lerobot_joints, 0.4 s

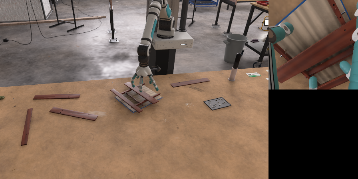R joints 29 38 96 0 45 30, 559 -271 85, 1 0 -100, 51 -86 0, 113, tips 0 -65 148, 101 -33 139, 37 51 148, -38 52 148, -100 -33 140. Torso joints 635. Base. Camera 1744 -494 864, -82 11 -56, 14 99 0
{"j1.pos": 28.7, "j2.pos": 38.5, "j3.pos": 96.2, "j4.pos": 0.2, "j5.pos": 45.1, "j6.pos": 30.3, "grip.pos": 71, "thumb_x.pos": 0.0, "thumb_y.pos": -65.2, "thumb_z.pos": 147.8, "index_x.pos": 100.8, "index_y.pos": -32.8, "index_z.pos": 139.2, "middle_x.pos": 37.2, "middle_y.pos": 51.3, "middle_z.pos": 147.7, "ring_x.pos": -37.7, "ring_y.pos": 52.0, "ring_z.pos": 147.7, "little_x.pos": -100.4, "little_y.pos": -32.6, "little_z.pos": 139.6, "t1.pos": 635.4, "forward.pos": 0.0, "left.pos": 0.0, "turn_left.pos": 0.0}

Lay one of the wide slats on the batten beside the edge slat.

{"j1.pos": 28.7, "j2.pos": 38.5, "j3.pos": 96.2, "j4.pos": 0.2, "j5.pos": 45.1, "j6.pos": 30.3, "grip.pos": 66, "thumb_x.pos": 0.0, "thumb_y.pos": -65.0, "thumb_z.pos": 147.1, "index_x.pos": 112.5, "index_y.pos": -36.6, "index_z.pos": 128.9, "middle_x.pos": 35.2, "middle_y.pos": 48.4, "middle_z.pos": 145.9, "ring_x.pos": -35.7, "ring_y.pos": 49.1, "ring_z.pos": 145.9, "little_x.pos": -113.3, "little_y.pos": -36.4, "little_z.pos": 128.8, "t1.pos": 635.4, "forward.pos": 0.0, "left.pos": 0.0, "turn_left.pos": 0.0}
